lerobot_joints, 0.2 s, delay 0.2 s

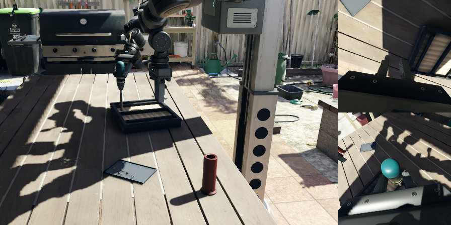R joints 68 23 -98 104 -22 -26 -101, 520 50 216, 34 70 -63, 90 -43 1, 36. L joints 85 44 -113 129 -71 -19 7, 368 281 181, 0 0 -100, 25 -97 0, 28. Torso joints 858. Base. Camera 453 1438 543, -10 -93 -34, -99 10 2
{"right_j1.pos": 68.3, "right_j2.pos": 23.5, "right_j3.pos": -98.4, "right_j4.pos": 103.6, "right_j5.pos": -21.6, "right_j6.pos": -25.6, "right_j7.pos": -100.6, "right_grip.pos": 33, "left_j1.pos": 85.0, "left_j2.pos": 43.6, "left_j3.pos": -113.3, "left_j4.pos": 128.7, "left_j5.pos": -70.7, "left_j6.pos": -19.0, "left_j7.pos": 7.1, "left_grip.pos": 26, "t1.pos": 857.6, "forward.pos": 0.0, "left.pos": 0.0, "turn_left.pos": 0.0}

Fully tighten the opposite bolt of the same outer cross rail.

{"right_j1.pos": 67.8, "right_j2.pos": 23.3, "right_j3.pos": -98.5, "right_j4.pos": 103.1, "right_j5.pos": -21.0, "right_j6.pos": -25.7, "right_j7.pos": -101.2, "right_grip.pos": 0, "left_j1.pos": 85.0, "left_j2.pos": 43.6, "left_j3.pos": -113.3, "left_j4.pos": 128.8, "left_j5.pos": -70.7, "left_j6.pos": -19.1, "left_j7.pos": 7.1, "left_grip.pos": 26, "t1.pos": 857.7, "forward.pos": 0.0, "left.pos": 0.0, "turn_left.pos": 0.0}
